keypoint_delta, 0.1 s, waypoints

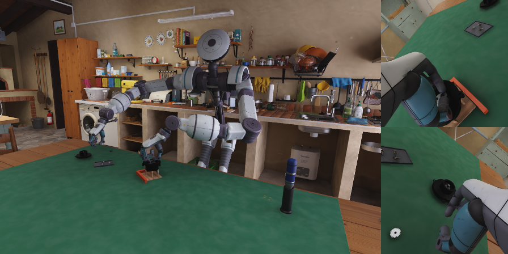R -670 488 1549, 0 100 1, -48 0 -88, 11, tips 24 36 133, 26 81 136, 9 54 93. L -210 451 1163, 0 100 0, 96 0 28, 3, tips 24 -41 133, 27 -72 136, 9 -56 79. Base. Camera 531, 1 21 98, 100 -2 0

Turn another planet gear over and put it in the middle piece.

R500500500t500499500i500500500m499500500 L500500500495501499504501501t501495498i501506498m500500501 B501500500
